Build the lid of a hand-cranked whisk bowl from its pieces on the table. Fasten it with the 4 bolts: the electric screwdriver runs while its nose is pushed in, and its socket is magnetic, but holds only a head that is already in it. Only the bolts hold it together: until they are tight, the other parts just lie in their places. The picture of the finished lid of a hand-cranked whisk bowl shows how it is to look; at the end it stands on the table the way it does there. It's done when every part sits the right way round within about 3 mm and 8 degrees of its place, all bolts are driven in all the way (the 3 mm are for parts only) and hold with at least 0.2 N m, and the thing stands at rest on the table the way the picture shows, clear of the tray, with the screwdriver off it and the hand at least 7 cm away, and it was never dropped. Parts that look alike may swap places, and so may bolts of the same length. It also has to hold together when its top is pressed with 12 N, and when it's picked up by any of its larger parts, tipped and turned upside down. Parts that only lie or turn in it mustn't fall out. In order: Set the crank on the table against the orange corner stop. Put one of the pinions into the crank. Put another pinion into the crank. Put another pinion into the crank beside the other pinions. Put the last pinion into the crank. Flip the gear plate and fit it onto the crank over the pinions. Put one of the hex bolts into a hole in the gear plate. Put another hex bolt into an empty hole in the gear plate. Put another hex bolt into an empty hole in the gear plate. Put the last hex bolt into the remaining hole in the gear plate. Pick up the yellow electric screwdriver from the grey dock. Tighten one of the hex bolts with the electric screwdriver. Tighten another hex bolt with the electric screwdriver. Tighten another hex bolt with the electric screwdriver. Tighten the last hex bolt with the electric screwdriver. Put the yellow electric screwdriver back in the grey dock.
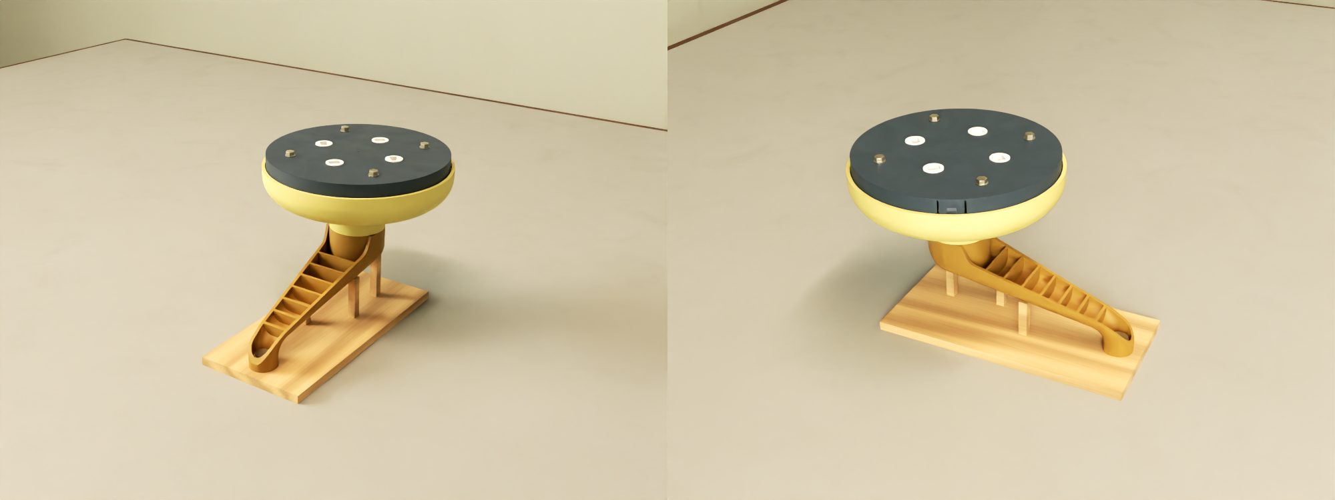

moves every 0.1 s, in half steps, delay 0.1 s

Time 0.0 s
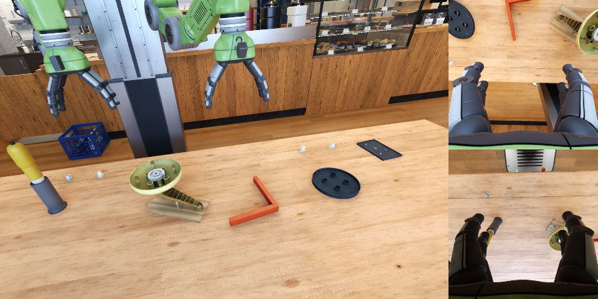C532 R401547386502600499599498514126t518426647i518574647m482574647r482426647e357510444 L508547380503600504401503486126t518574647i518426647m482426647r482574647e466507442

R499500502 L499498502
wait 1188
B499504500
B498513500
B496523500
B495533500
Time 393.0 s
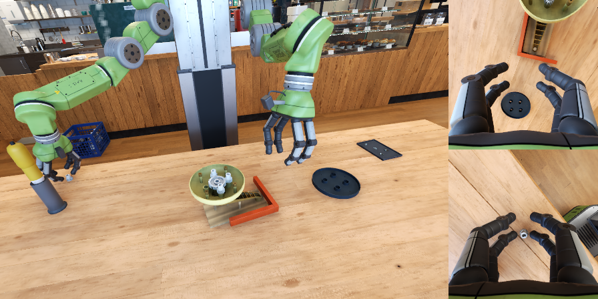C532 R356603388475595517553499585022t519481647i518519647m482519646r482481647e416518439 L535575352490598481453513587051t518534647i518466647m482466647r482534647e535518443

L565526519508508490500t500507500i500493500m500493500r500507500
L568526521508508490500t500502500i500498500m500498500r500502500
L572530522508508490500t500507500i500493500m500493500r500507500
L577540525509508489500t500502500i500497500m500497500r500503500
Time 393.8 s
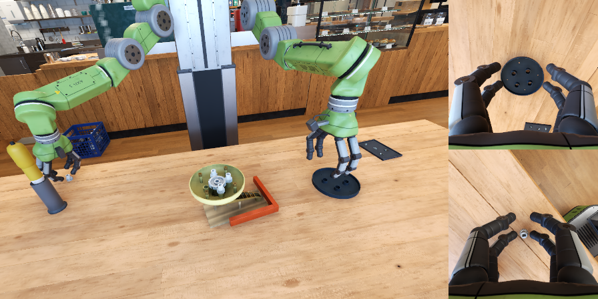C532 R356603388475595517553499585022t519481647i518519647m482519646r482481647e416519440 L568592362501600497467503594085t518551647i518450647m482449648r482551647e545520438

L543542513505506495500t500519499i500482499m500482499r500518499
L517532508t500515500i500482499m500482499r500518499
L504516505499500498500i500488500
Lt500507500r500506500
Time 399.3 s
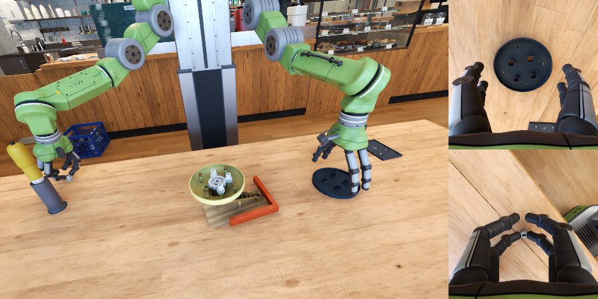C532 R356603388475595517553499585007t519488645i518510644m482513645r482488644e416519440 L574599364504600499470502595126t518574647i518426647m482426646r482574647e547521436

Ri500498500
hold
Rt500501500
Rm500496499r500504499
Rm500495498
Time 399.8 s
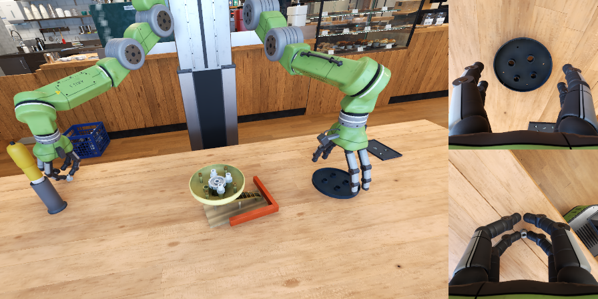C532 R356603388475595517553499585002t519490645i518508644m482513645r482488645e416519440 L574599364504600499470502595126t518574647i518426647m482426646r482574647e547521436

hold
Rr500505498
hold
hold
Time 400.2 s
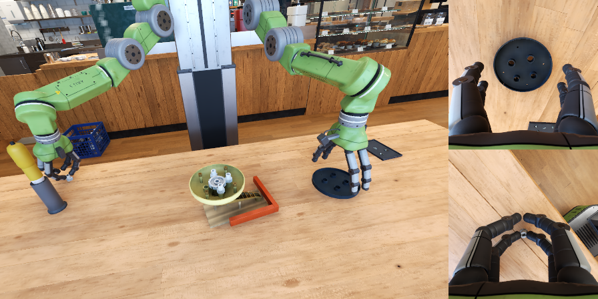C532 R356603388475595517553499585001t519490645i518508644m482513645r482488645e416519440 L574599364504600499470502595126t518574647i518426647m482426646r482574647e547521436

hold
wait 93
R501496502
R501490504
R499482504
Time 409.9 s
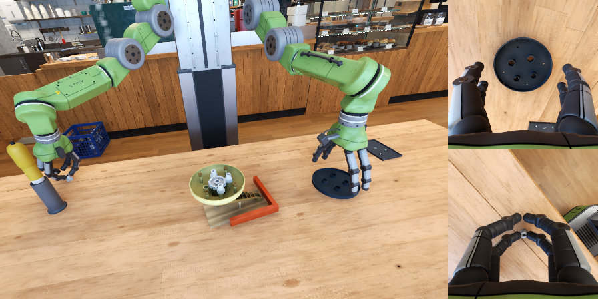C532 R356603388475595517553499585001t519490645i518508644m482513645r482488645e417519440 L573599364504600499470502595126t518574647i518426647m482426646r482574647e547521436

R499478502
R500476500
R504476499
R517476495500494500500
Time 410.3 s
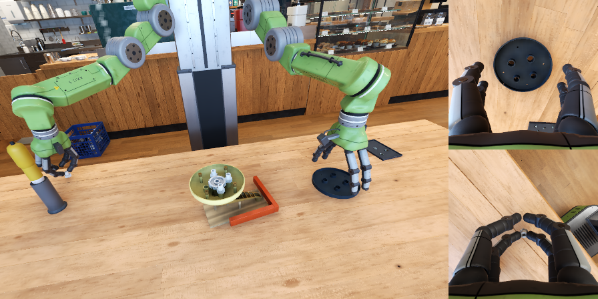C532 R356599388475595517553499585001t519490645i518508644m482513645r482488645e417518441 L574599364504600499470502595126t518574647i518426647m482426646r482574647e547521436

R542478486500486500500
R568478475500478500500
R587476468500472500500
R596478464499468498500
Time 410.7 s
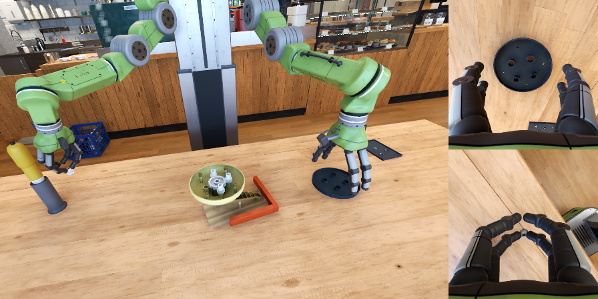C532 R364594384473595514545499589001t519490645i518508644m482513645r482488645e421517443 L573599364504600499470502595126t518574647i518426647m482426646r482574647e547521436

R598480463499468498500
R596480464501468498500
R595480462501468498500
R595480462499468498500
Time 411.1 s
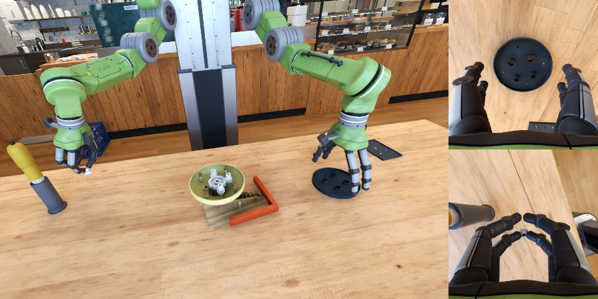C532 R386590376471595508522499597001t519490645i518508644m482513645r482488645e428516447 L574599364504600499470502595126t518574647i518426647m482426646r482574647e547521436

R595480462499468498500
R597480461499468498500
R597480461499468498500e516486483
R598478463499468498500
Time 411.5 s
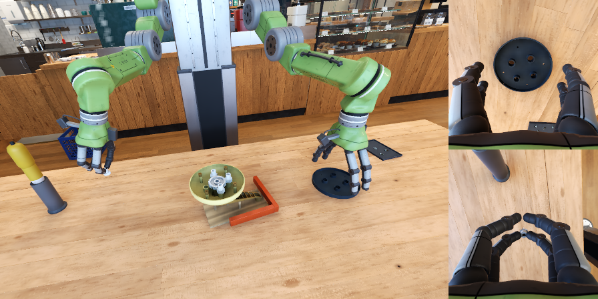C532 R410585366470595500495499600001t519490645i518508644m482513645r482488645e433514445 L574599364504600499470502595126t518574647i518426647m482426646r482574647e547520436

R596478464499468498500
R596476464499468498500
R593470462499468498500
R591466463499468498500
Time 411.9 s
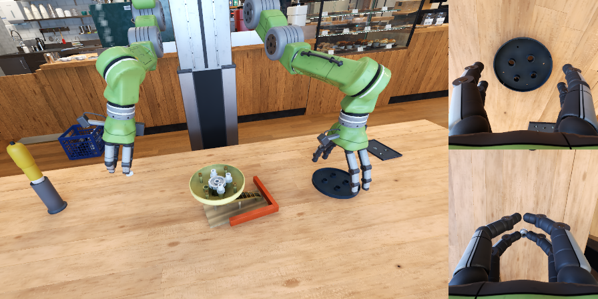C532 R429581358471595494474499597001t519490645i518508644m482513645r482488645e436512442 L574599364504600499470502595126t518574647i518426647m482426646r482574647e547520436

R592464465499470498500
R592464465499470498500
R592468465499468498500
R594476466499468498500
